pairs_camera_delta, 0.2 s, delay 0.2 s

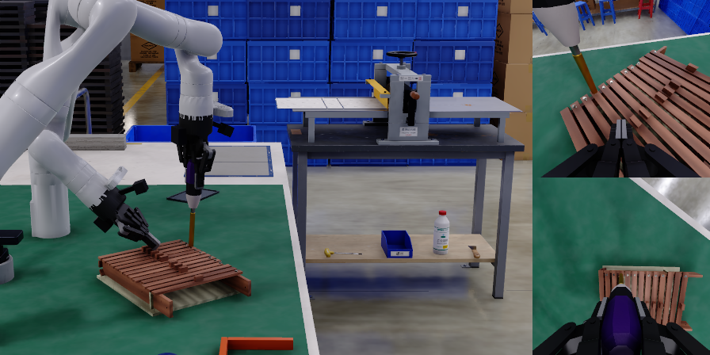R -162 -4 1838, -5 95 31, 59 28 -76, 34. L -263 140 1831, 71 68 18, -7 33 -94, 0. Camera 669, 0 -97 -24

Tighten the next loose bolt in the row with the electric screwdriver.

R: position x=+0 y=+0 z=+0 rotation rx=+0.5 ry=+0.1 rz=-0.1 grip=-10 | L: position x=-1 y=+5 z=+1 rotation rx=+0.2 ry=+0.0 rz=+0.6 grip=+1
